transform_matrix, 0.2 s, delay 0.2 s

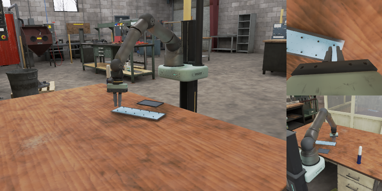R 660 170 805, 10 8 -99, 63 -77 1, 14. Base. Camera 1337 1317 1209, -58 -77 -26, -79 61 -3
matrix: 0.767 0.633 0.101 0.660 0.629 -0.774 0.076 0.170 0.126 0.005 -0.992 0.805; gripper: 0.014
base: 0.000 0.000 0.000

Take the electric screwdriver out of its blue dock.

matrix: 0.767 0.633 0.101 0.658 0.629 -0.774 0.076 0.169 0.126 0.005 -0.992 0.838; gripper: 0.086
